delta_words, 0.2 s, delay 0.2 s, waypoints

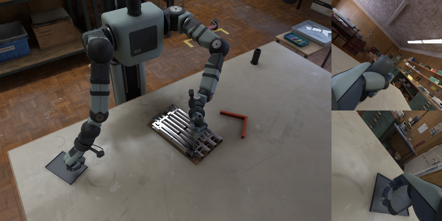R -349 921 573, 0 100 1, -86 0 -51, 0, tips 15 34 90, 16 44 91, 5 38 53, -8 36 48. L 93 736 613, -67 -10 -74, -74 6 67, 0, tips 31 -55 85, 16 -28 62, 4 -27 61, -7 -24 56. Base. Camera 939, 1 71 70, 100 -1 0

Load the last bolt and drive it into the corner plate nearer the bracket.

R right 14 up 6 away 15 ccw 11t501503498i501495497m500500500r500499501 L left 30 up 28 near 4 tipaway 5 cw 1 tipleft 6t498494497i502492482m500491485r499488489 B500500500
